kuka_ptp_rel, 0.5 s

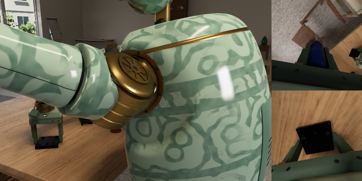R joints 105 7 -111 69 -106 83 -90, 582 -33 15, 0 0 -100, 81 59 0, 80. L joints 147 57 -112 92 -115 131 16, 503 361 321, 0 1 -100, 50 -87 -1, 34. Torso joints 209. Base. Camera -102 581 427, 44 -86 -25, -89 -46 0

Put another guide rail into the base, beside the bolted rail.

R: PTP_REL {A1 1.35, A2 0.23, A3 0.31, A4 0.60, A5 0.59, A6 1.19, A7 -0.44}
R: GRIP(69.4)
L: PTP_REL {A1 0.03, A2 0.03, A3 0.01, A4 0.07, A5 -0.01, A6 0.02, A7 0.03}
L: GRIP(0.1)
